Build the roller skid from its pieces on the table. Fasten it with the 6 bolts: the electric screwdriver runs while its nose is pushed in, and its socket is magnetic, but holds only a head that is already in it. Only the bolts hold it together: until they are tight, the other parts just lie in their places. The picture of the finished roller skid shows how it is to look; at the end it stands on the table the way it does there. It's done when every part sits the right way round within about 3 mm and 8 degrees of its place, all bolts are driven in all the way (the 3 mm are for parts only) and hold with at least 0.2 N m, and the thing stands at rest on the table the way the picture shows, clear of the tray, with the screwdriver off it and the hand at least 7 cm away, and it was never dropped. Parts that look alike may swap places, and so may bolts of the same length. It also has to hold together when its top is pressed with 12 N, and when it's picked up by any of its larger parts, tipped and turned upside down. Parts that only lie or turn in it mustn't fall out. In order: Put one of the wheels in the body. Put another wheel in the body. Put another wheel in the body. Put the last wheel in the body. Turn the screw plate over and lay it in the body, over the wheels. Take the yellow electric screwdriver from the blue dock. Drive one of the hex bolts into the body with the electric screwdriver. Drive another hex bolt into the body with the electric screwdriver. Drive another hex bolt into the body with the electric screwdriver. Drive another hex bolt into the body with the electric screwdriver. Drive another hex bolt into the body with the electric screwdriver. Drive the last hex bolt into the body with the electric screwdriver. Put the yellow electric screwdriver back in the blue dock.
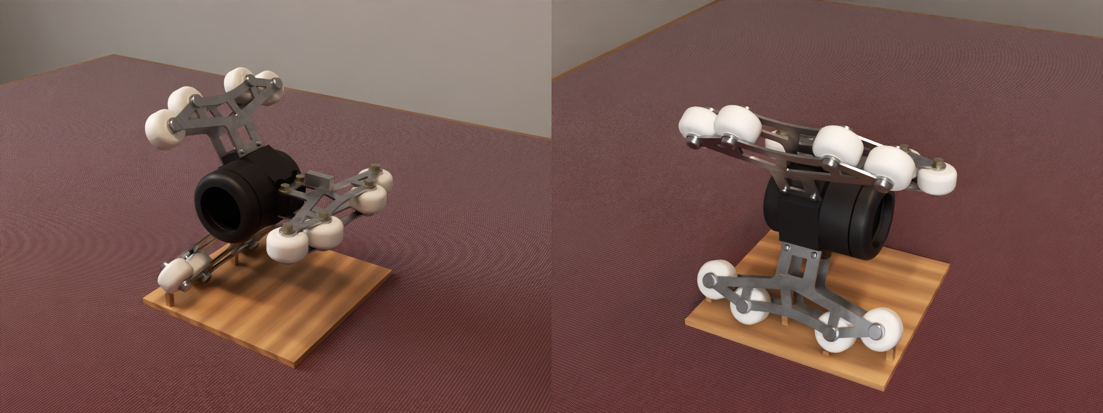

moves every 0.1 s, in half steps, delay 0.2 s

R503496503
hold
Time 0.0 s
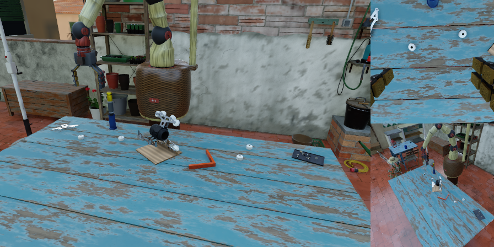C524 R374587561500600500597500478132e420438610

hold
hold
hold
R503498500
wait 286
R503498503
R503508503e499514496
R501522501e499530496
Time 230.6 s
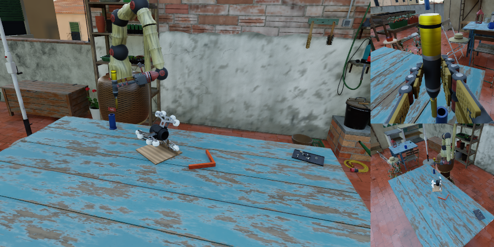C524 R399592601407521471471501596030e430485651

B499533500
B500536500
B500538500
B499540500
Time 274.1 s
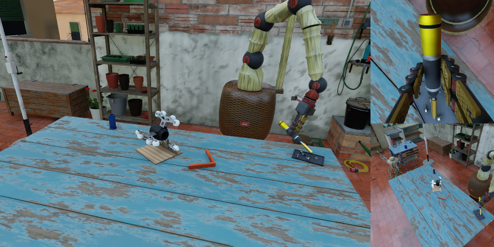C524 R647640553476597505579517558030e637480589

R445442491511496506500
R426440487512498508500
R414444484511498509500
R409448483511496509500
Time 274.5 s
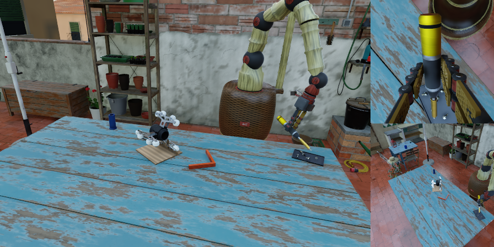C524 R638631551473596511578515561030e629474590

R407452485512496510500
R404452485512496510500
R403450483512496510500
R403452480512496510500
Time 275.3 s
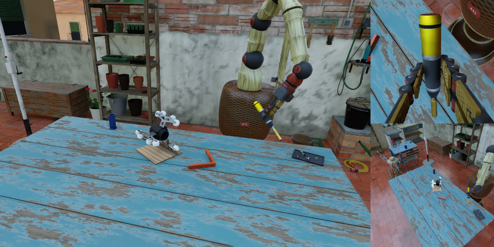C524 R598611542461588528574511567030e612470587

R405460479514494512500
R405464479512496513500
R403468478512496513500
R403468475514494512500
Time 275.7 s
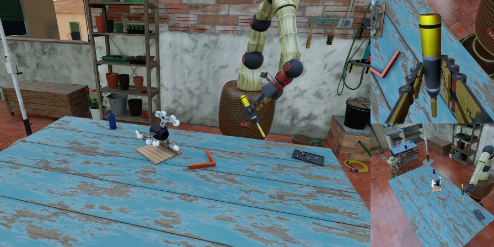C524 R577603537454581536571509570030e605471582

R402468473514494512500
R405470473514494515500
R408470476514494515500
R408470476512494513500
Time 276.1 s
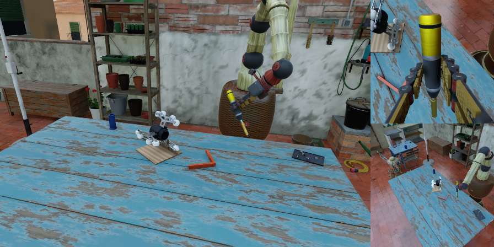C524 R557597531447573542568507573030e598475576

R406470478512496513500
R406472481512496513500
R407472479512494513500
R408474476514494515500
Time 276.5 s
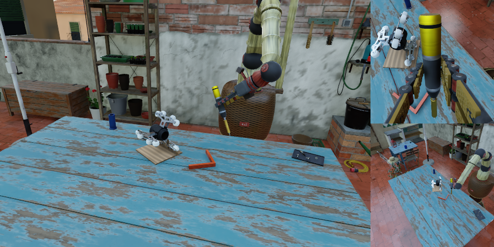C524 R537591526439563548566506575030e591480570

R406478475514494515500
R408480476512494513500
R407480479512494513500
R409482481512494513500
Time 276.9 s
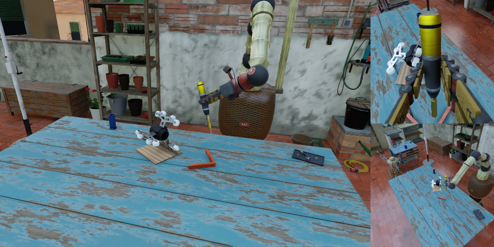C524 R517586520432553552563504578030e583487563

R410484482512494513500
R409484481509494513500
R409486478509494513500
R412492478511494512500
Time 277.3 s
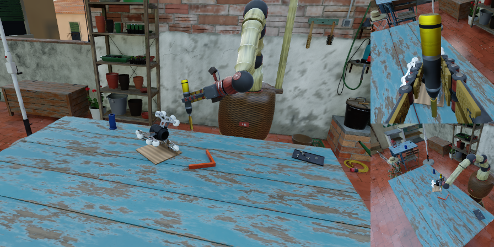C524 R498583516427542554560502580030e574496558

R413500479512494513500
R412502481511494515500
R421508483511494515500
R443516485509494513500
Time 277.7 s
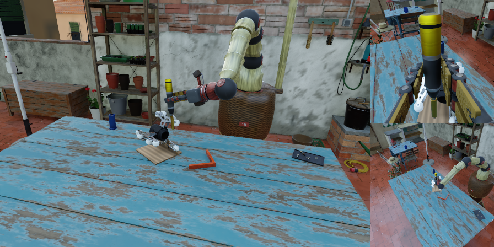C524 R478583510423531555558500581030e565508553

R468520489508494512500
R489518494
R501514499
R503508500
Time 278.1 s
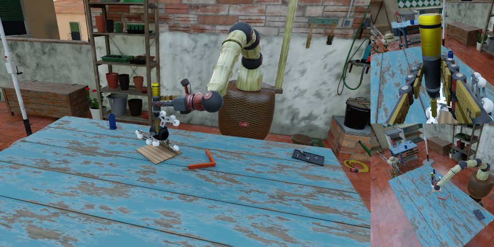C524 R467587507419521555556499583030e561518549

R501506501
R501504501501500501500
hold
hold
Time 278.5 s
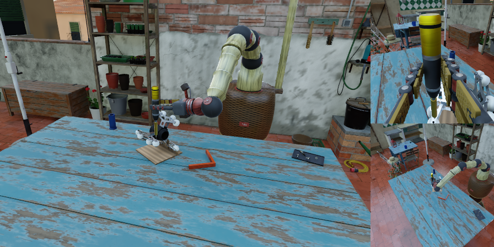C524 R467590507419520554555500583030e560520549

hold
hold
hold
hold
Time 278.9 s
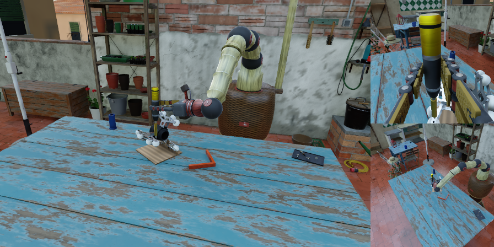C524 R467590507418520554555500583030e561520549

hold
hold
hold
hold
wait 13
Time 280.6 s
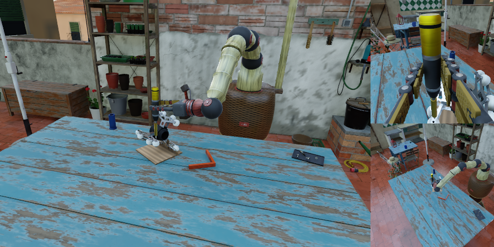C524 R467590507418520554555500583030e561520549

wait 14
R503496500
R503498500
R504500499
R506500497
R506500497
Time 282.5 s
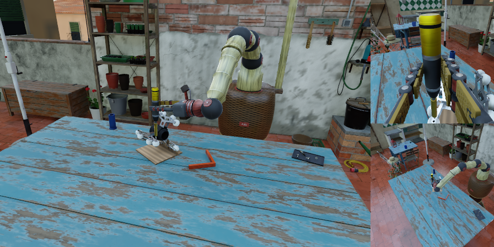C524 R467591506418520554555500583030e561521548

R504500499
R501502501
R500500503
R500500503
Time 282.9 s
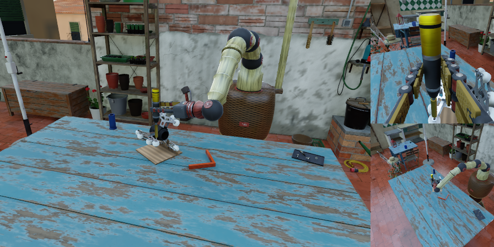C524 R468592505419520554555500583030e561522548

R501500501
R501500501
R501500501
R503500503
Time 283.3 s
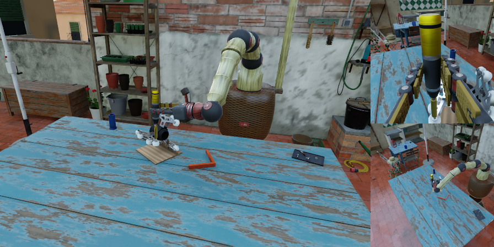C524 R467593505418520554555500583030e560523547

R506500503
R504502502
R503506503
R503506503
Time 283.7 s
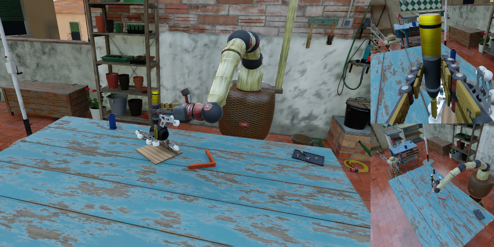C524 R468594505418519554555500583030e560524547

hold
R503504503
hold
hold
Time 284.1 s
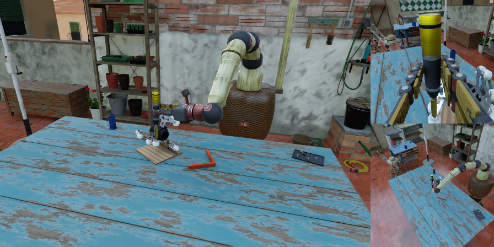C524 R468594505418519555556500583030e560524547

hold
hold
hold
R504496502
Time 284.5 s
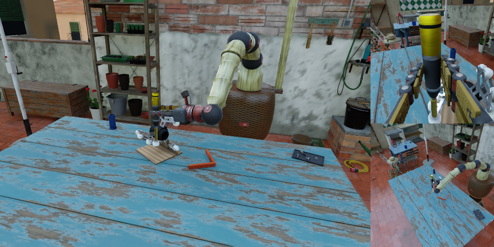C524 R468596505418520554555500583030e560524547

R503498500
R504500502
hold
R504500504
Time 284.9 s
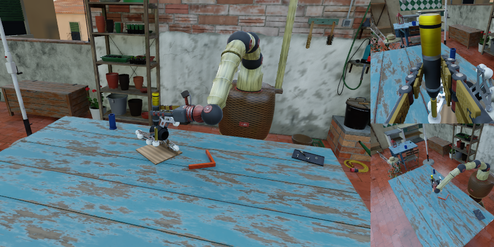C524 R468596505418519554555500583030e560525547

R501498504
hold
R500498503
R500498503
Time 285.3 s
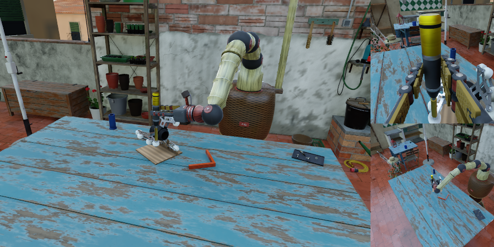C524 R468596505418520554555500583030e560525547

R500498503
R500498500
hold
R503496500
R504496502
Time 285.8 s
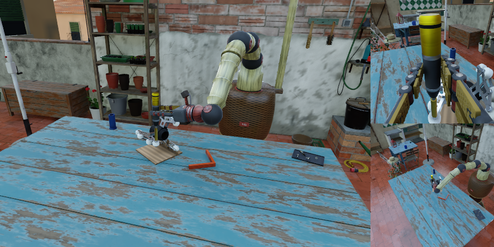C524 R468596505419520555556499583030e560525546

R506496503
R504496504
R503496506
hold
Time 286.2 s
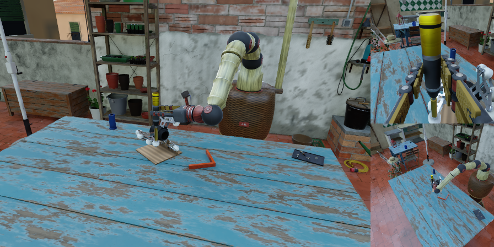C524 R468596505418519554555500583030e560525547

R500496503
hold
R501496501
hold
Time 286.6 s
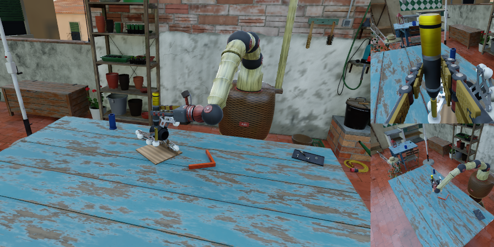C524 R468596505418520554555500583030e560525547

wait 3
R501498501
R503502503
R503504503
R500506503
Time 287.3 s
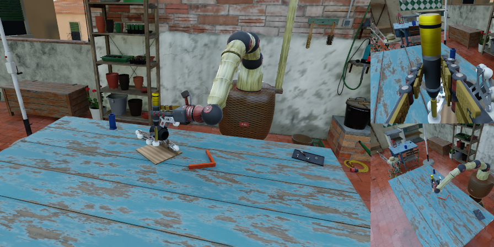C524 R468596505418519555556500583030e560525547

hold
R500504503
hold
hold
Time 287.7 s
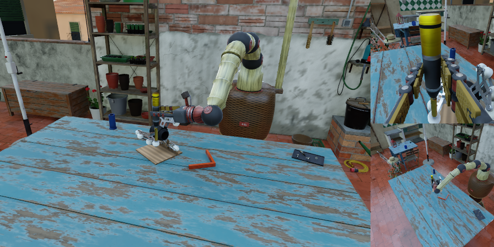C524 R468597505418519555556499583030e560526546

R501504501
hold
hold
hold
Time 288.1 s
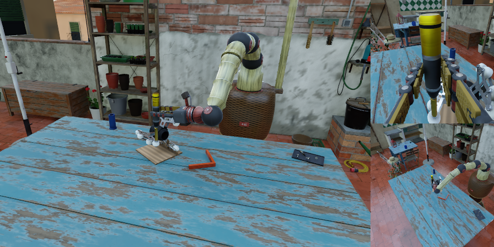C524 R468597505418519555556499583030e560526546

hold
hold
R500504503
hold
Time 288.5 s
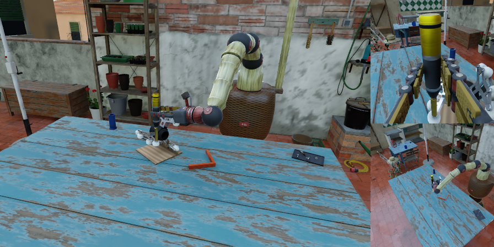C524 R468597505418519555556499583030e560526546

hold
hold
R500506503
hold
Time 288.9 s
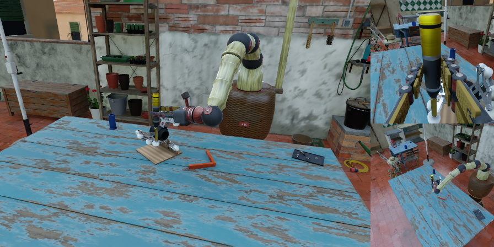C524 R468597505418519555556499583030e560527546

hold
R500508503
hold
hold
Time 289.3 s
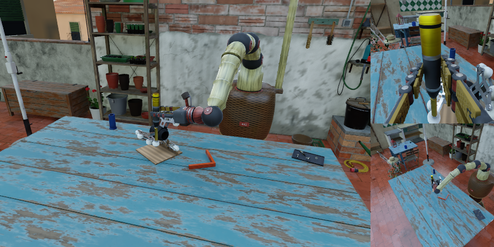C524 R468597505418519555556499583030e560527546

hold
hold
hold
R500510503
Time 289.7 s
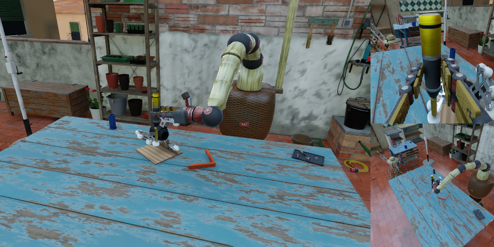C524 R468597505418519555556499583030e560527546

hold
hold
hold
hold
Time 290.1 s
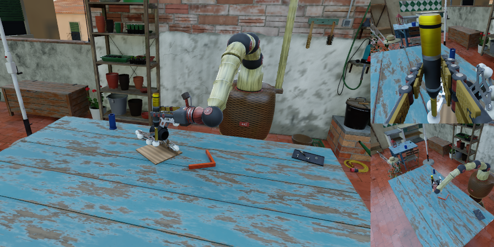C524 R468597505418518555556499583030e560527546

R498512504
hold
R500496503500500500500
R500496503499500499500
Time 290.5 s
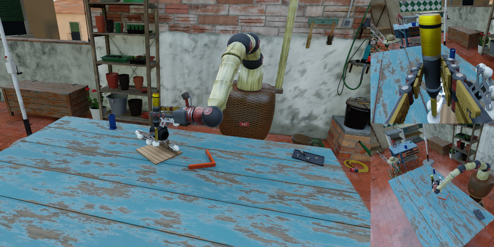C524 R468597505418518555556499583030e560527546

hold
hold
hold
hold
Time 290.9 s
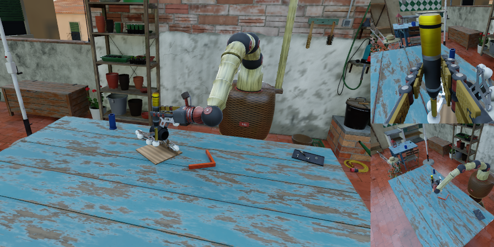C524 R468596505419519555556499583030e560526546

hold
R500500503497500500500
R500496503
R500494503
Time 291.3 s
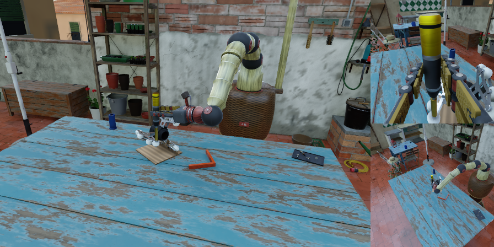C524 R468596505419519555556499583030e560526546

R500494503
hold
hold
R503496503
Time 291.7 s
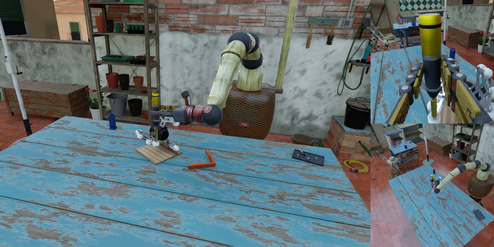C524 R468596505419519555556499583030e560525547

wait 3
R501496501
R503496500
hold
R504496502
R504496504
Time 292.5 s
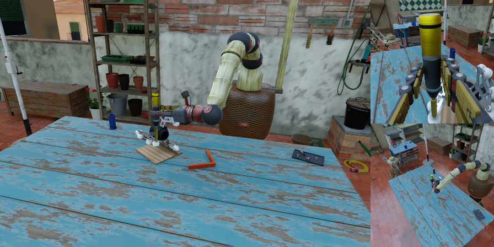C524 R468596505419519555556499583030e560525546

R503496506
R500498506
hold
R498496504
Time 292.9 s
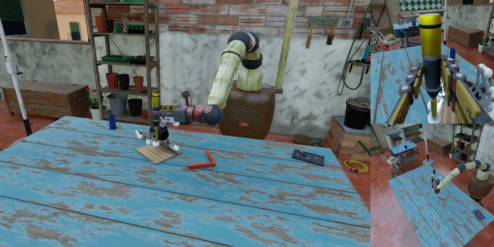C524 R468596506418519555556500583030e560525547

R499498501
R499498499
R501496499
R503496500
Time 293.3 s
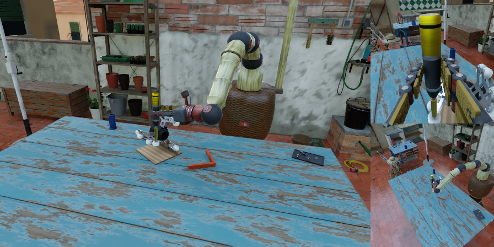C524 R467596505419520555556499583030e560526547

R506496500
hold
R506496503
R504496507
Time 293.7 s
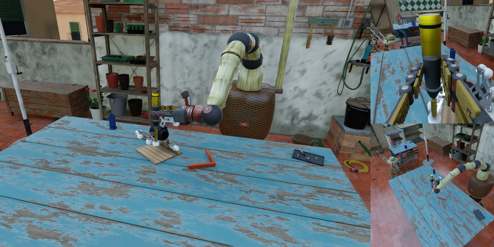C524 R468596505418519555556499583030e560526546

hold
R501496504
R499496501
hold
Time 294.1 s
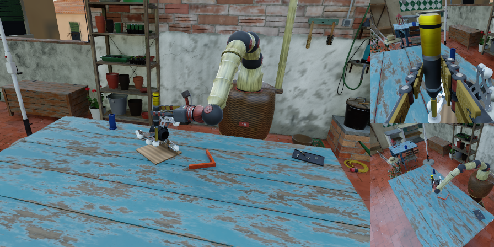C524 R468596506418519554556500583030e560525547

hold
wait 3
R503498503
R503500503
R503504503
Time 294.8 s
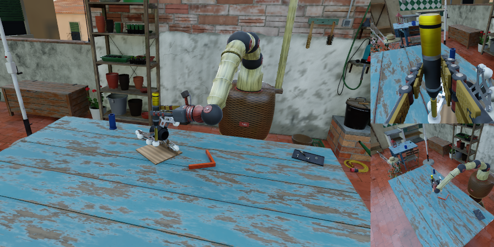C524 R468596505419519555556500583030e560525547

R503506503
hold
R501504501
R500504503
